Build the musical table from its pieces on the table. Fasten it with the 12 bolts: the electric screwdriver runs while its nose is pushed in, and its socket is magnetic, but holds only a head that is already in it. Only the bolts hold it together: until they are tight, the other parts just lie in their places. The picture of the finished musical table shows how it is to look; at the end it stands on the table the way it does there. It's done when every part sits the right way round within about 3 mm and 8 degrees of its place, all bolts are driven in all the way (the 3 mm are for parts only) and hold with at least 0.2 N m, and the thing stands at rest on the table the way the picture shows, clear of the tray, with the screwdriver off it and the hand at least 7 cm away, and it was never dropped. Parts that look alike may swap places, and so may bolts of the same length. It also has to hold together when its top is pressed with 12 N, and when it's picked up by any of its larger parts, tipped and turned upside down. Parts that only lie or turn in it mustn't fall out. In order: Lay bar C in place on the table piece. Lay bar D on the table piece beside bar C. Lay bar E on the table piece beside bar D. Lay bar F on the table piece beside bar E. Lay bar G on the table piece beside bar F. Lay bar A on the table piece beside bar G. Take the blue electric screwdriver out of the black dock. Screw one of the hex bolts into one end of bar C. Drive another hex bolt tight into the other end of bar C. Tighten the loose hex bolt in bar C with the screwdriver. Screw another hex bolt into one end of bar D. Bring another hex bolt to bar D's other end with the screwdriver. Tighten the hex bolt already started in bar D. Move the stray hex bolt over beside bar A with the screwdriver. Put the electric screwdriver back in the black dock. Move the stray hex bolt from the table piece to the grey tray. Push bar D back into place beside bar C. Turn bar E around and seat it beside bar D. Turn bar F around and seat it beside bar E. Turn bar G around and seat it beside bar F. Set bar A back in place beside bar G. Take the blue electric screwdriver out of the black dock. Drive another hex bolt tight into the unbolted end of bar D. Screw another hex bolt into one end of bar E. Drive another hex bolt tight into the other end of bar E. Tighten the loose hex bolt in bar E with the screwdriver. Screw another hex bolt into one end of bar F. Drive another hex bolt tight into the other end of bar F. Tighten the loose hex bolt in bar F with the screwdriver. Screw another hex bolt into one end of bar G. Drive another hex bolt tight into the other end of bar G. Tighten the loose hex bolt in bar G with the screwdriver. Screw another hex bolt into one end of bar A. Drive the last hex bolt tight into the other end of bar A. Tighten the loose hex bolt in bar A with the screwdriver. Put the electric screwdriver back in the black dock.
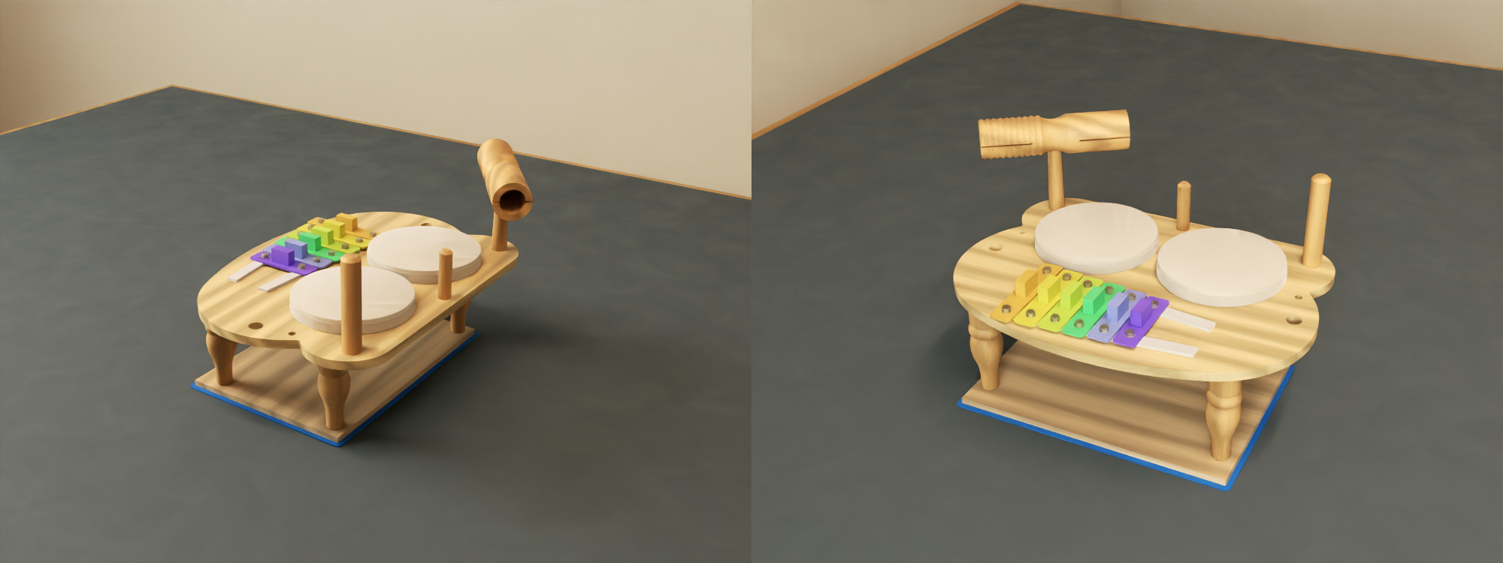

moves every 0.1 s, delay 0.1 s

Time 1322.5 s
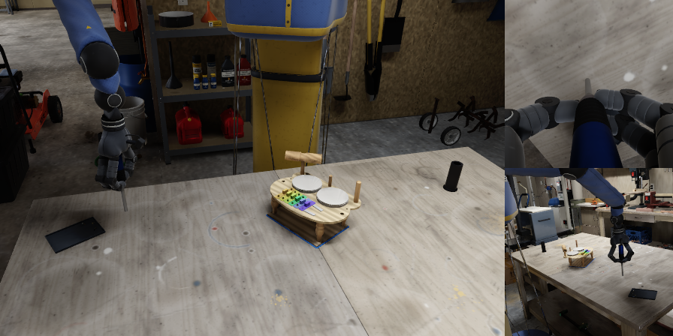C530 R401658501495600498471496404010t500482657i515515659m485513659e358516583

R453503502499506501500
R458503502499505501500
R463504501500504500500
R476509502500502500500e500506502
R488511502500501501500
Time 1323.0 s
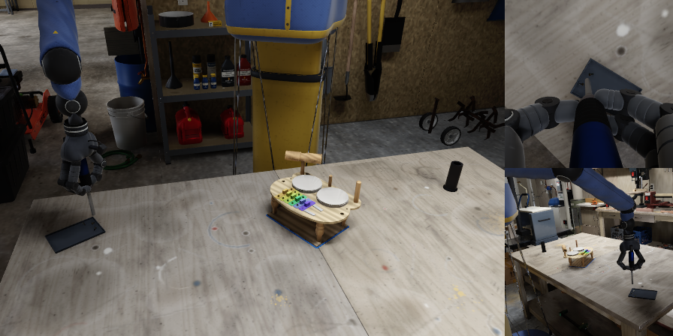C530 R377662502496600498462497408010t500482657i515515659m485513659e352517591

R498507501
hold
R501497501
hold
hold
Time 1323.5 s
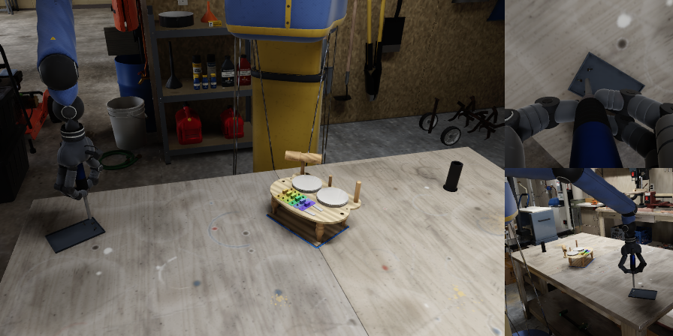C530 R375665502495600498461496408010t500482657i515515659m485513659e353519591

hold
hold
hold
Ri500486492
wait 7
R502498501
R503500500
R505501499
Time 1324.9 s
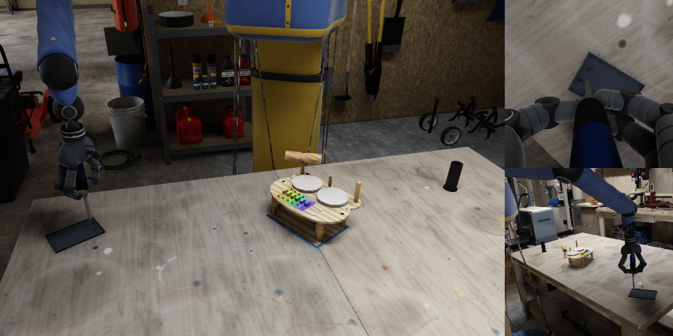C530 R375666502495600498461496408010t500482657i515515659m485513659e353519591

R505502499
R505502499
R504502499
R504502499
R504502500
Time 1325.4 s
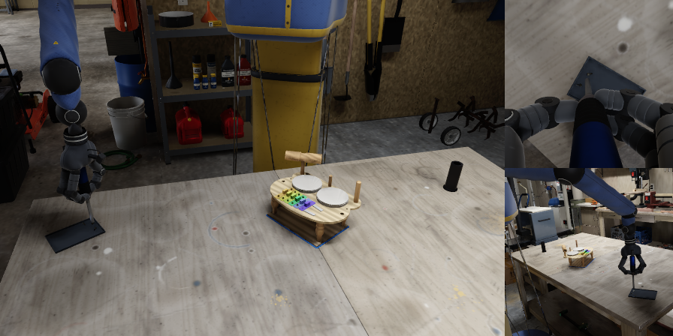C530 R377668501495600498461496408010t500482657i515515659m485513659e354520589

R503502500
R503502500
R503502500
R502502500
R501502500
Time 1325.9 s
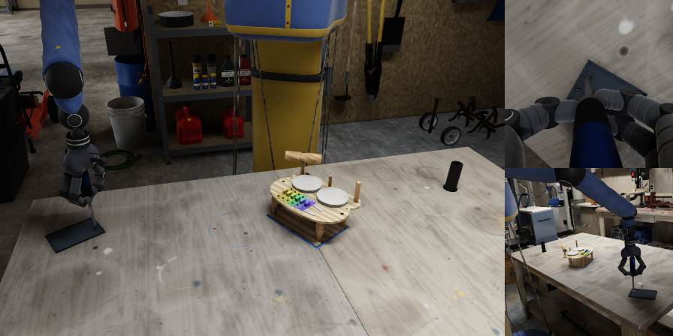C530 R378671500495600498461496408010t500482657i515515659m485513659e355522588

R502501501
R502501502
hold
R501499501
R501498501
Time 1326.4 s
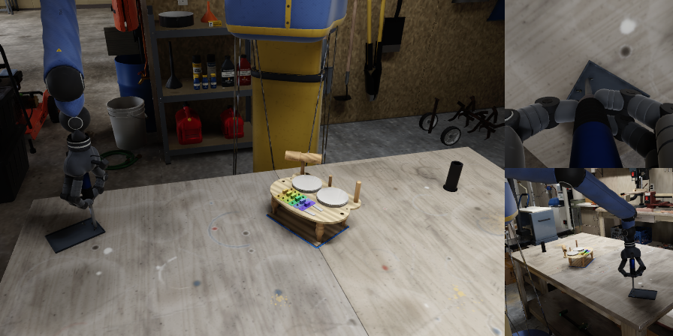C530 R378672501495600498461496408010t500482657i515515659m485513659e355524588

hold
hold
hold
hold
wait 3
R501498500
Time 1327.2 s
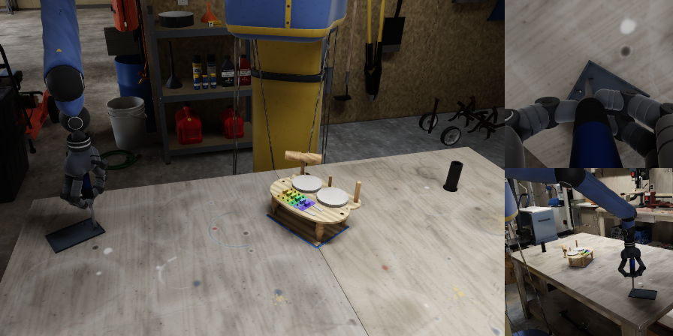C530 R378672501495600498461496408010t500482657i515515659m485513659e355524588

R502500500
R502502499
R500501498
R497500496499501500500
R494500493499502500500
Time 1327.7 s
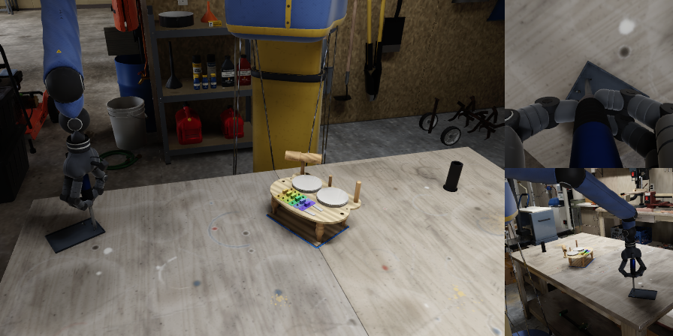C530 R378673500495600498461496408010t500482657i515515659m485513659e356524587

R491500490500502500500
R489501487500503500500
R488501486500504500500
R488500487499505501500
R487500486499505501500
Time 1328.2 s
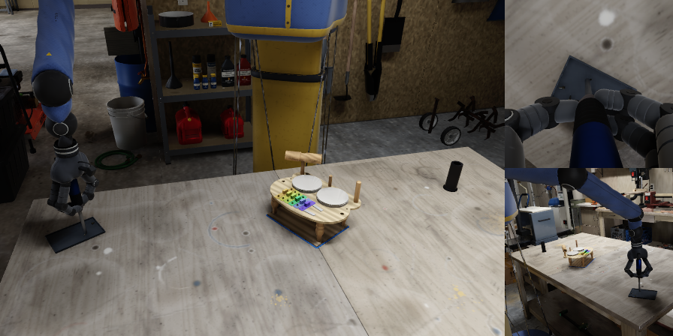C530 R372673493496600499456497410010t500482657i515515659m485513659e358526584

R487501486499505501500
R488501485500504501500e513506485
R487501486500504500500
R487500486499504500500
R489500486499503501500
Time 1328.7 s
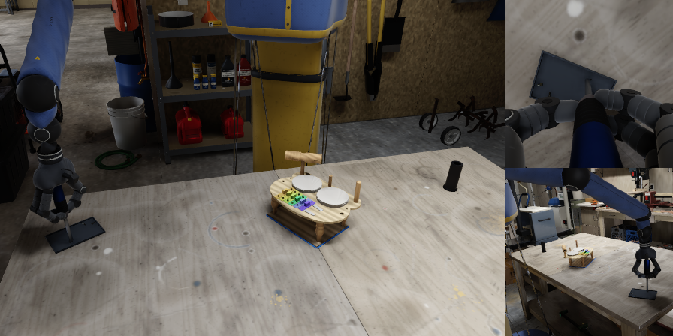C530 R364673485496600499448497414010t500482657i515515659m485513659e363528579

R491500486500502501500
R495499488
R498499492
R499499495
R499498496
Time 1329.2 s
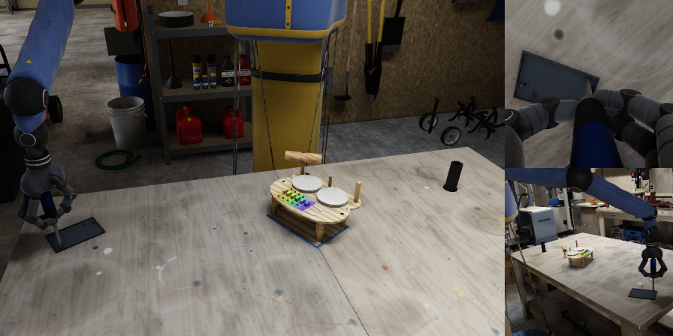C530 R360673478496600499446497416010t500482657i515515659m485513659e368530574

R499499497
R499499498
hold
hold
Ri500486493
hold
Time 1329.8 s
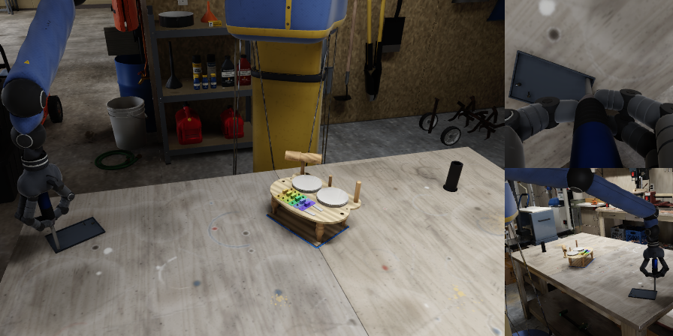C530 R359673477495600499446497416010t500482657i515515659m485513659e369530572

hold
hold
R502497502499502501500e505501496
R502492503499506501500
R502490504500511500500
R503492505500517500500
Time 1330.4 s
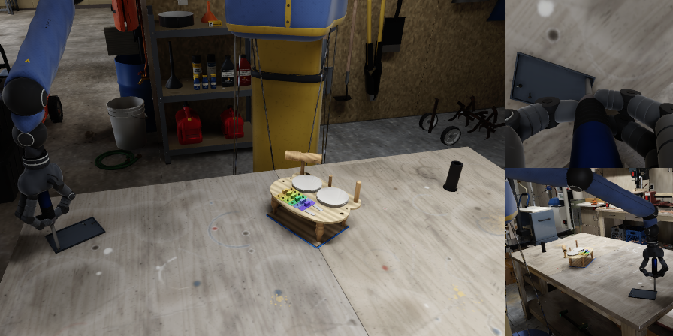C530 R359672477495600498443496418010t500482657i515515659m485513659e369529573

R502493505498521499500
R501496509496522497500
R497498513493521494500
R496499517488518491500e467508545
R496501520485516491500
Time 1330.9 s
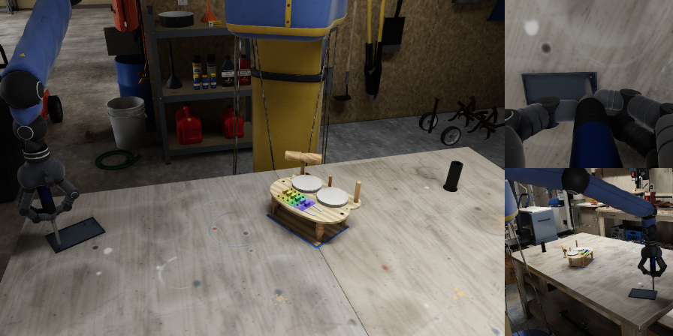C530 R359670481500600492415496448010t500482657i515515659m485513659e357532589

R499501520483516492500e466523567
R501502520482517492500
R502503520481517493500
R505504517481516495500
R506505515484513496500
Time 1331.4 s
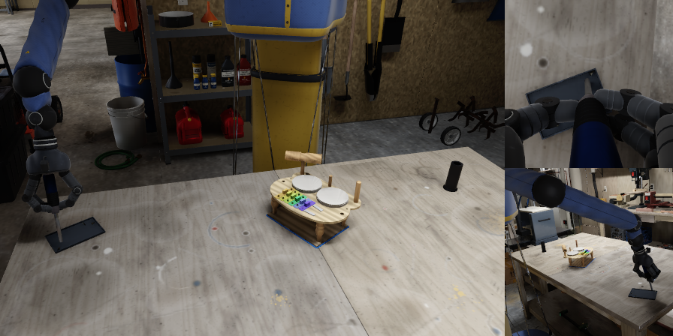C530 R358672490505593464403496476010t500482657i515515659m485513659e344539617

R507505512486511497500e494519538
R507505511487510498500e498524537
R508506512487511499500e501527537
R508507514485512500500
R510508514484512501500
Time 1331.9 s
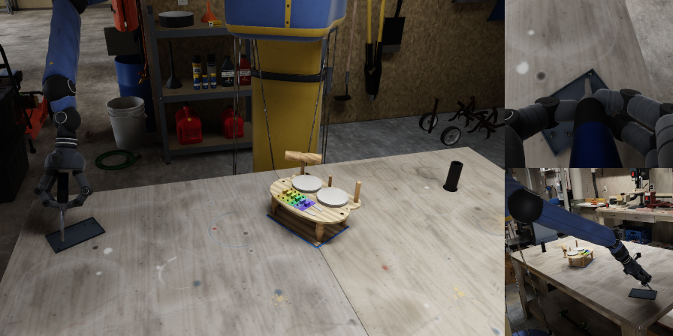C530 R361676496498581442400497500010t500482657i515514659m485513659e340549640

R513509513482515502500
R515511512481516503500
R516514511481516504500
R516514509482516505500
R516514507484515506500e531554498
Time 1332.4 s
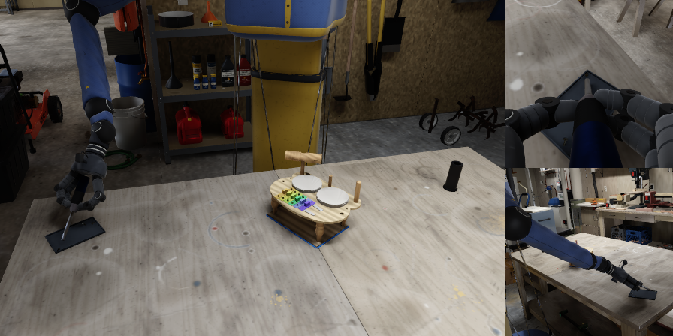C530 R366681501477560423404498528010t500482657i515514659m485513659e345564650

R514513504486514506500e536556497
R511511503489511506500
R509507502492508505500
R504503501495504503500
R503501500498502502500
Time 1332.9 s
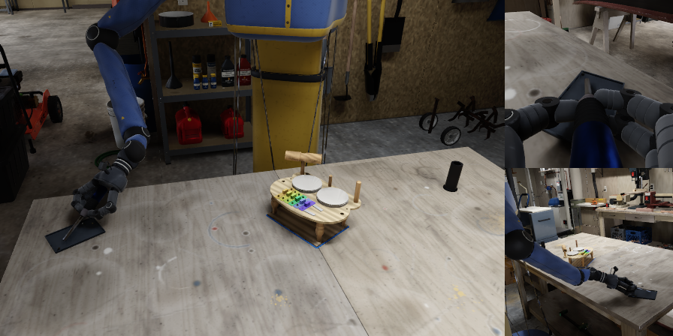C530 R371687503455540420412499548010t500482657i515514659m485513659e360587649

R502498500
hold
hold
hold
hold
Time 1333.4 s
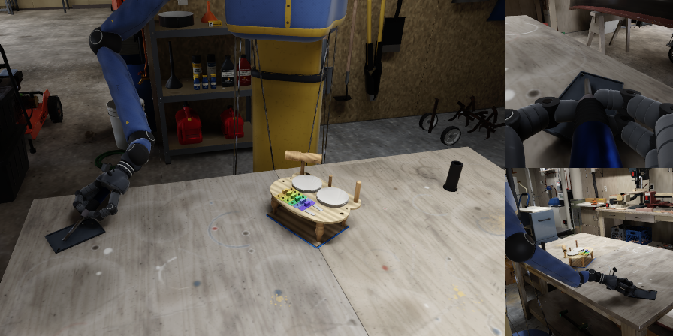C530 R371688503453538420413499550010t500482657i515514659m485513659e362589648

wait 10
R501498499
R501498496
R501498495
R501498495
R501498496
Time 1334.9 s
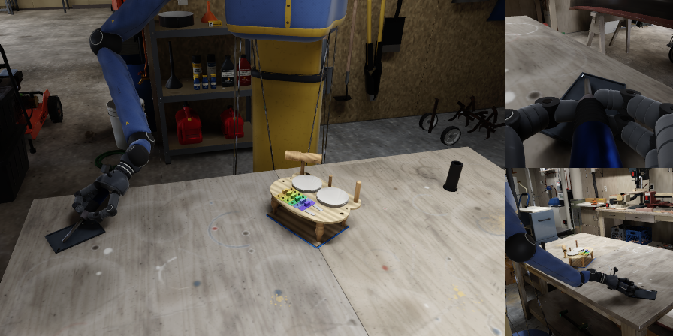C530 R371688501453537420413499550010t500482657i515514659m485513659e362590646

R501498496
R500499496
R500499497
R501499497
hold
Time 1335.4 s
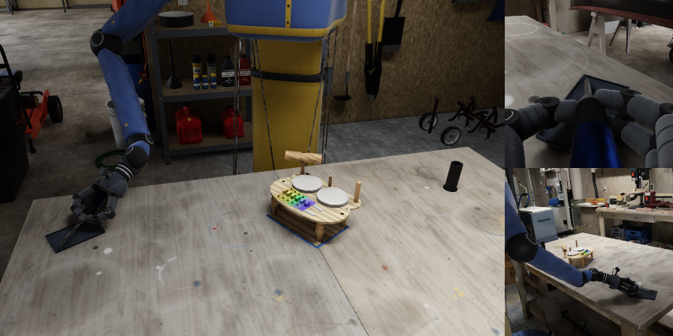C530 R371688499453537420413499550010t500482657i515514659m485513659e363590645

R502499500
R501500500
R501500500
hold
R502500501
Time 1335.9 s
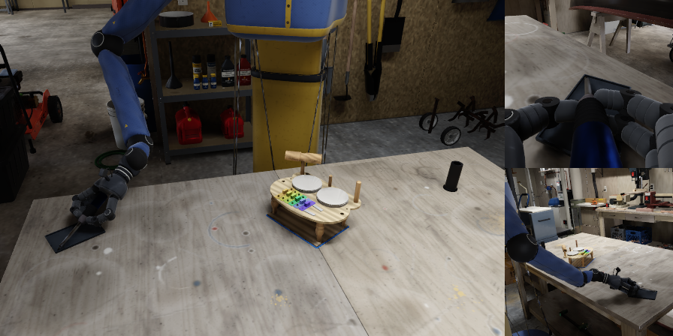C530 R371689498453537420413499550010t500482657i515514659m485513659e364591645

hold
R501497501
hold
hold
hold
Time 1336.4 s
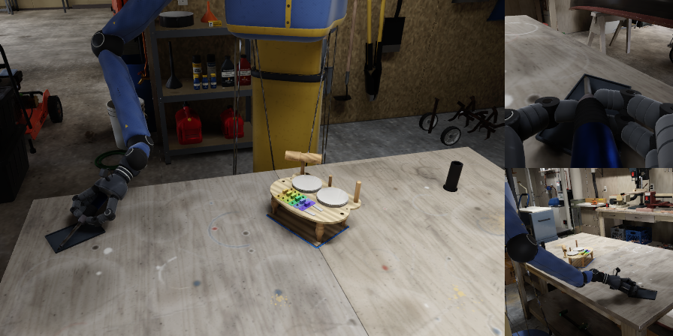C530 R371689498453537420413499550010t500482657i515514659m485513659e364591645

hold
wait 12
R501498500
R500499499i500487493m500490494
R499499498
R499499498
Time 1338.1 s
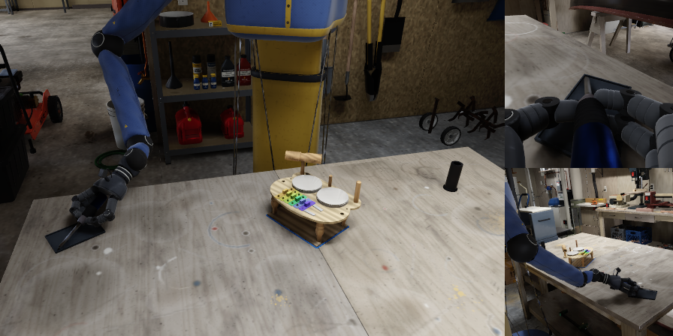C530 R370689498453537420413499550010t500482657i515514659m485513659e364591645

R499499498
R498499498
R500499498
R501498498
R502498497
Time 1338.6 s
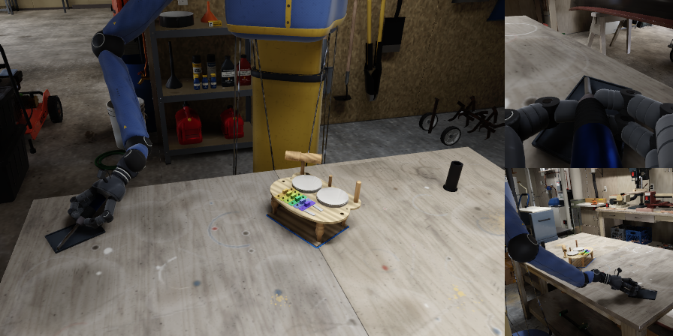C530 R370690496453537420413499550010t500482657i515515658m485513659e364592644

R502498497
R502498497
R502498497
R502499497
R502499497
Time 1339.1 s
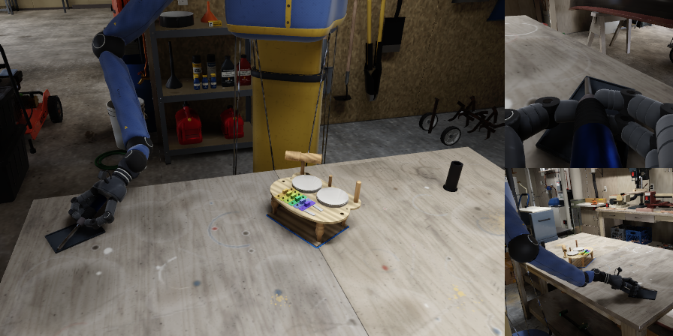C530 R370690495453537420414498550010t500482656i515515658m485513659e365592643

R501499497
R500499497
R499499497
R499499496
hold
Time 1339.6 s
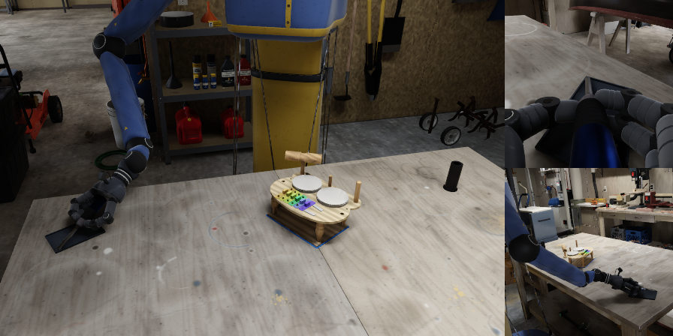C530 R370690495453537420414498550010t500482656i515515658m485513659e366593643

hold
R500499498
hold
hold
hold
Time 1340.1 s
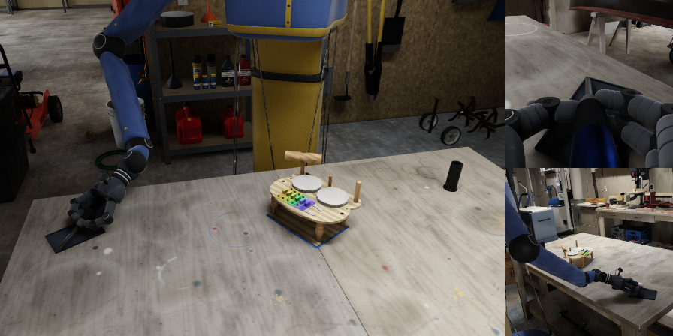C530 R370690495453537420413498550010t500482657i515515658m485513659e366593643

hold
hold
hold
hold
R500498498
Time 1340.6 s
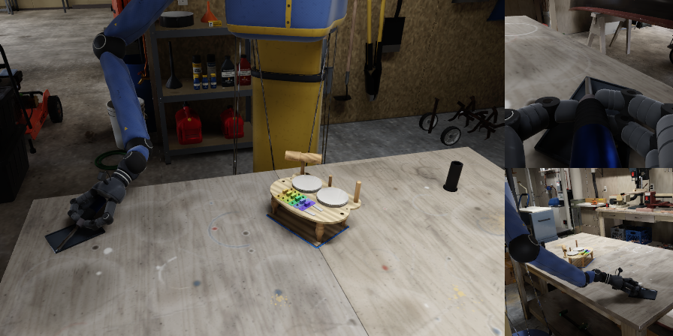C530 R370690495453537420413498550010t500482657i515515658m485513659e366593643

R501497500
R502497502
R502496505
R503493512t500514491e493493507
R503490518
